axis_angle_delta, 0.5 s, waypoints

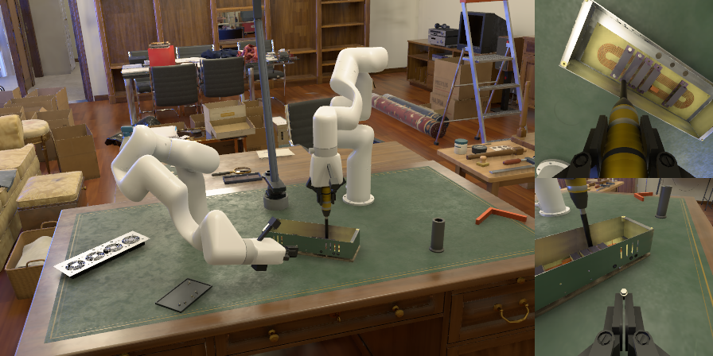R 507 -85 72, -27 91 -31, 96 28 0, 2. L 377 80 179, 0 1 -100, -7 -100 -1, 32. Camera 1867 -446 856, -91 20 -36, 24 97 -5

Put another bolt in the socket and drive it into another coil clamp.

right rotation: -0.72 0.61 -0.33 0.6; gripper: 0.0
left position: -0.2 0.1 -0.6; rotation: 0.42 0.89 -0.19 0.2; gripper: 0.0
